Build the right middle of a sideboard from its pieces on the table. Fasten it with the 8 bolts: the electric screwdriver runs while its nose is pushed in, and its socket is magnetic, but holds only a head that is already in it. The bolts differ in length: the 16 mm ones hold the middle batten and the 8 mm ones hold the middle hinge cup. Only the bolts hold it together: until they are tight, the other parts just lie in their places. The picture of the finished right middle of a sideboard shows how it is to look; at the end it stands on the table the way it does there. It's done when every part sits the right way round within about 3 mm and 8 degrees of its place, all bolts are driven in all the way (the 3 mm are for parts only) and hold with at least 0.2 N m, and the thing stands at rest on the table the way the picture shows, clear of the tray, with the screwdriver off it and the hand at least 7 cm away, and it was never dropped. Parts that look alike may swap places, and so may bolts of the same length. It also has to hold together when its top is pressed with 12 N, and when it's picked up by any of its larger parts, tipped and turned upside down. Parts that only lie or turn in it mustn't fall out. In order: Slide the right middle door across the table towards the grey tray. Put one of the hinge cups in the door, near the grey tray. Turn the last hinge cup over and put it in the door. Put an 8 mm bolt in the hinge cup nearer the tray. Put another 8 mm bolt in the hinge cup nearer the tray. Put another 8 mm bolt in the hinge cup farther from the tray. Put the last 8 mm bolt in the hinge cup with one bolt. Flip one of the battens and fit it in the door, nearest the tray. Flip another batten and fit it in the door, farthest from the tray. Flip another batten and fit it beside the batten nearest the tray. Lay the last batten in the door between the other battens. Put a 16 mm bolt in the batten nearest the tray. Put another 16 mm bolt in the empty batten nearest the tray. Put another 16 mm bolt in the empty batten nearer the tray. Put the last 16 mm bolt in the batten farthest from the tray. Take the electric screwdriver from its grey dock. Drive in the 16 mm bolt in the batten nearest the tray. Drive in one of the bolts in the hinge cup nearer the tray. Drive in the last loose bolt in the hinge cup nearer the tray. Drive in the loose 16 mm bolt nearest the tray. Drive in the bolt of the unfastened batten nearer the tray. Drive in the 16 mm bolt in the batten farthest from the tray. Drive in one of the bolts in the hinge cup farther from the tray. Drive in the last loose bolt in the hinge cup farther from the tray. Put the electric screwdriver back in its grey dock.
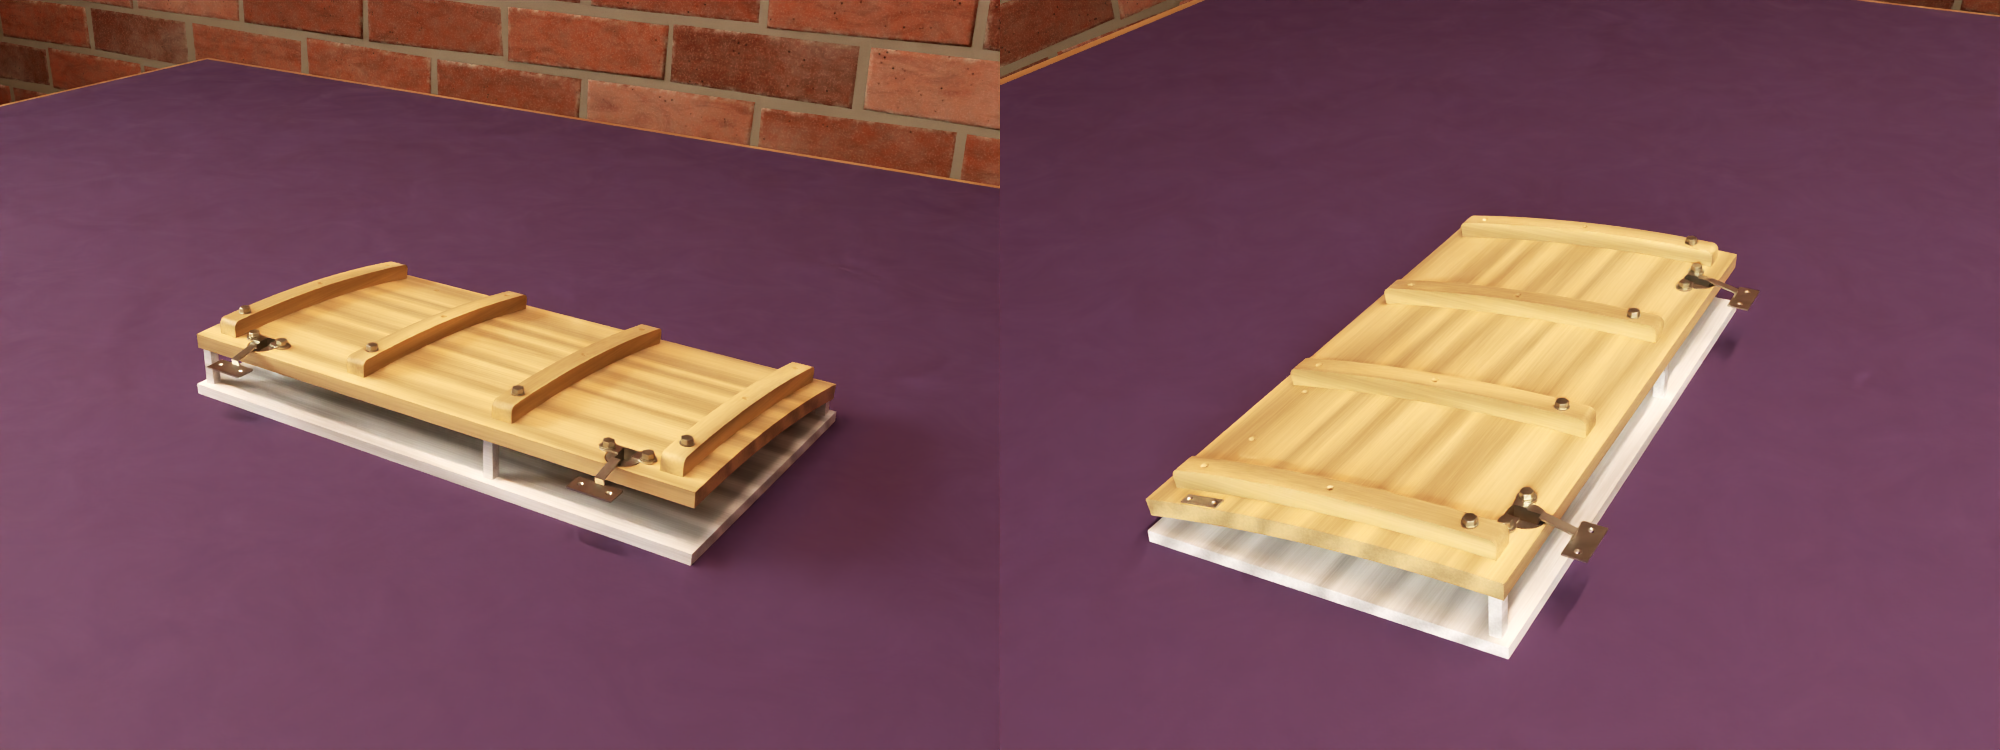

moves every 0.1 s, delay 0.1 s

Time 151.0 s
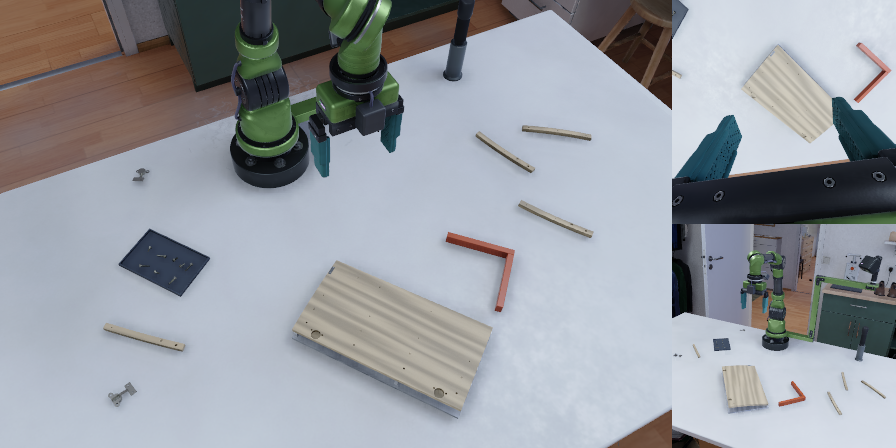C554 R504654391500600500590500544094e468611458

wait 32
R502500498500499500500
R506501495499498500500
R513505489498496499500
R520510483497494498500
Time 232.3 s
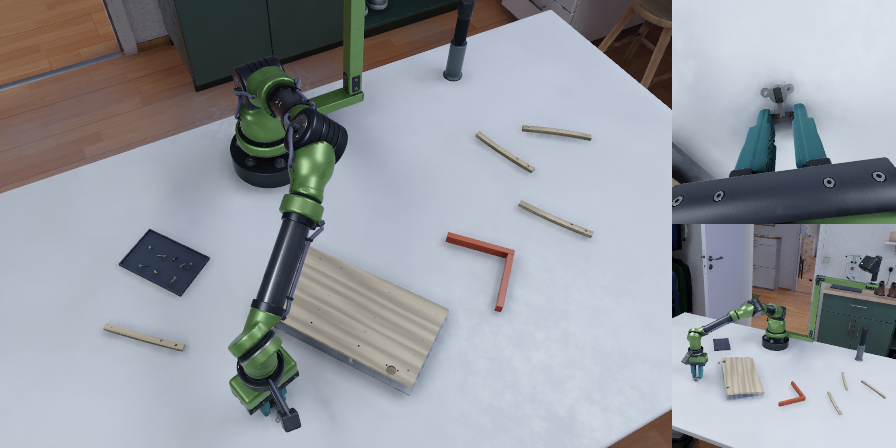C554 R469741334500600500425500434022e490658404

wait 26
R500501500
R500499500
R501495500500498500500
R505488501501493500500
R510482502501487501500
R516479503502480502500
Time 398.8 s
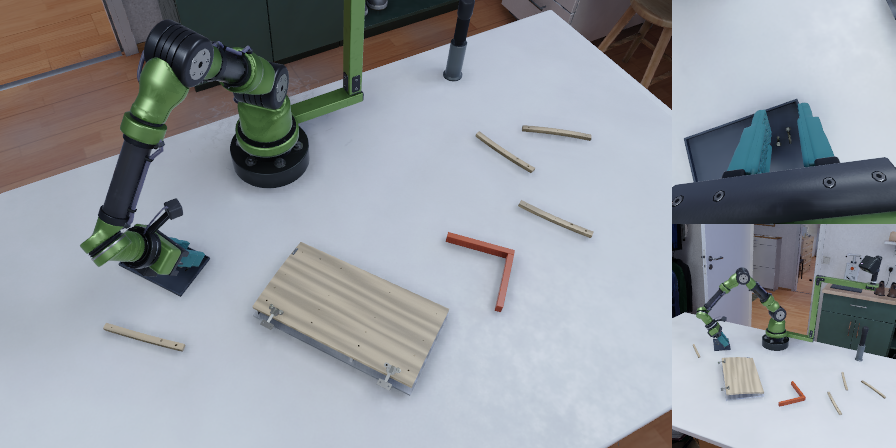C554 R429733403535582545579500439030e442631420

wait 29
R500501500500500500491
hold
R500502500500500500480
R501503500
R501504500500501500500
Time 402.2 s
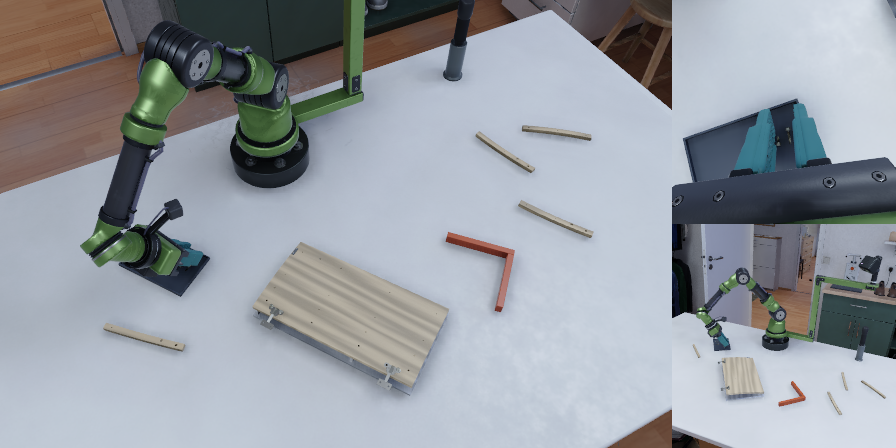C554 R429734403535582545579500438010e442632420

R500503500
R500503500
R500503500
R500503500
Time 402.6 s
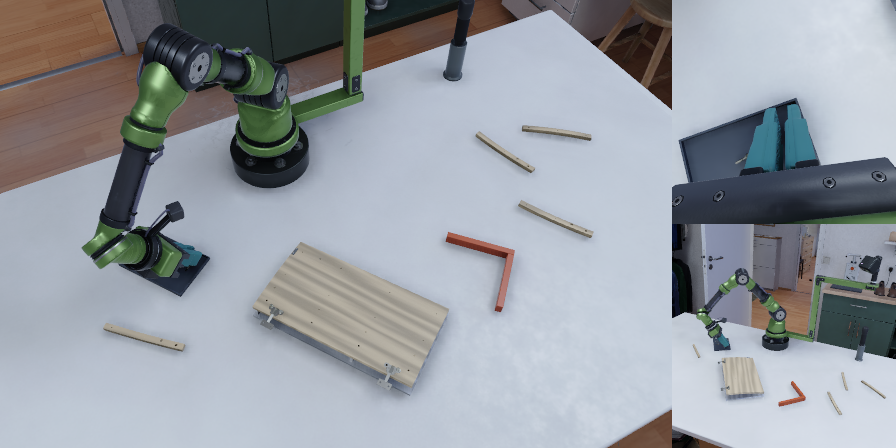C554 R429736403536582545578500438010e442632419

R500505500
R500507500
R500506500
R500505500
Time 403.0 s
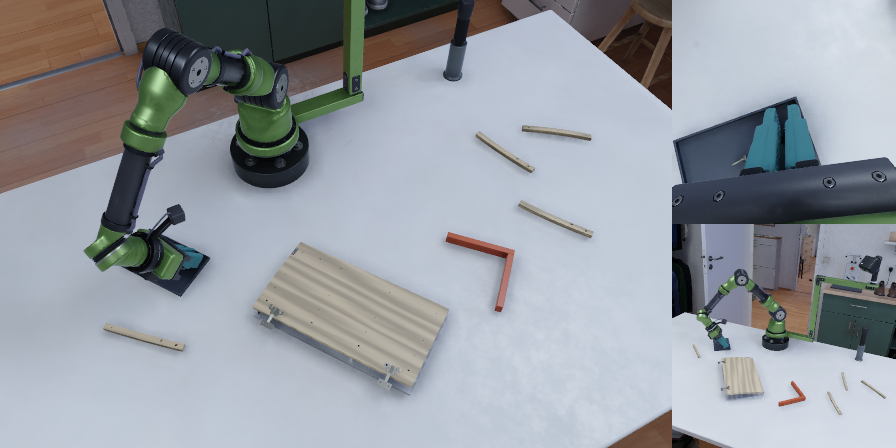C554 R429738403536582545578500438010e441634418

hold
R500502500500500500490
hold
hold
hold
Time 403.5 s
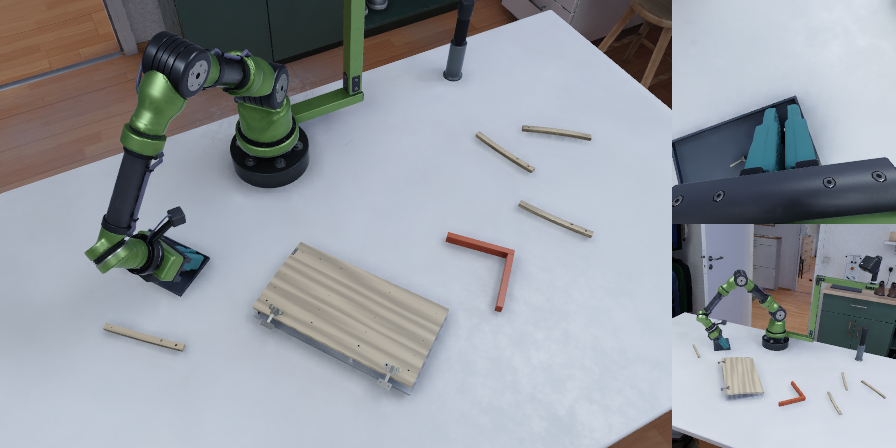C554 R429739403536582545578500438006e441634418

hold
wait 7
R500499500
R500496501499499500500
R495494503500497500500
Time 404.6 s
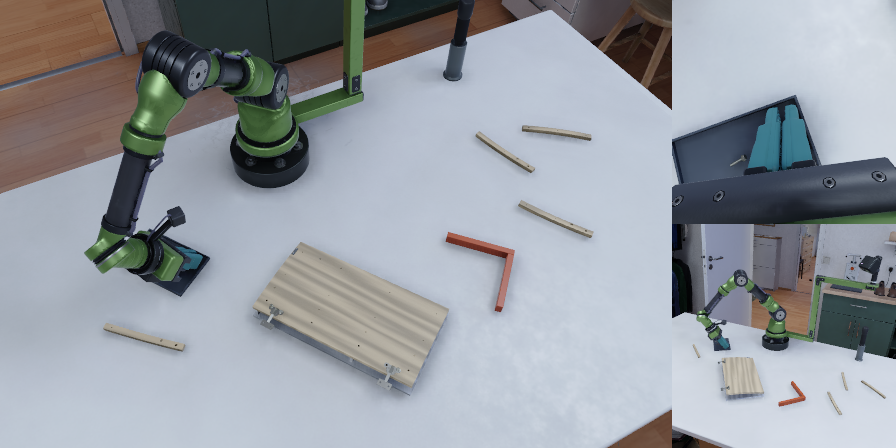C554 R429738403536582545579500438006e441633418

R489493504500494500500
R484495506500491500500
R479498509500488500500
R477500510500486500500
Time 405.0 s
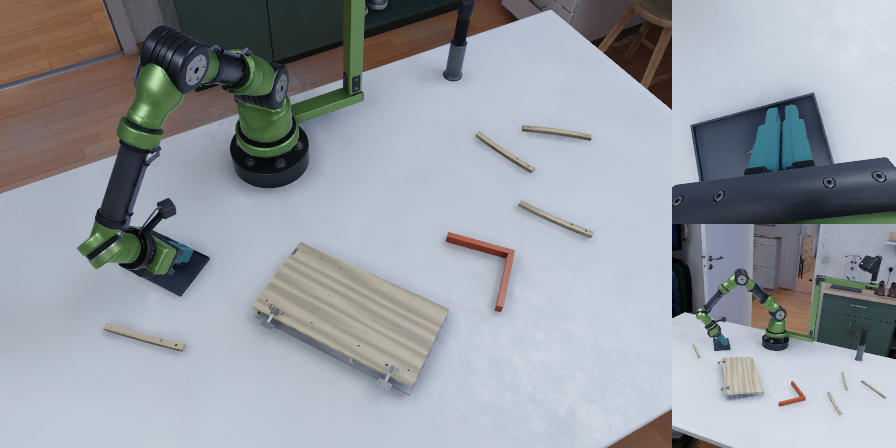C554 R422736406529582549586499449006e440633419

R477500509500486501500
R477500509500486501500
R477500509500487500500
R481501508500489500500
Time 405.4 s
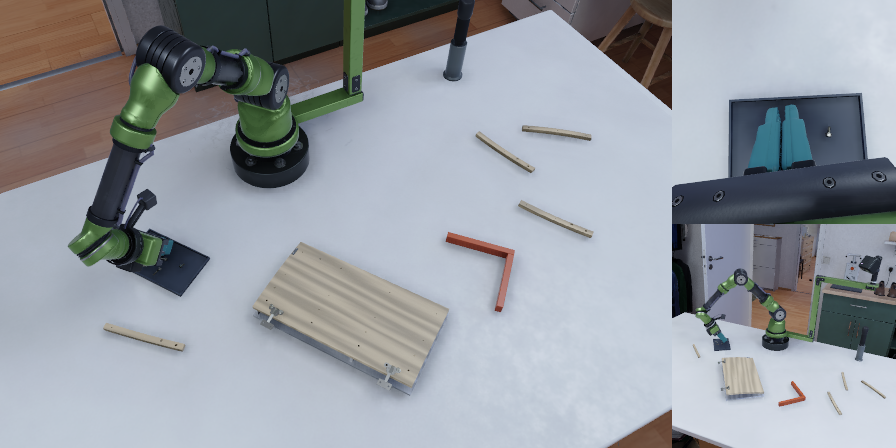C554 R412736410518582554595500468006e438633419

R486502506500492500500
R492504503500495500500
R497506501
R500506500
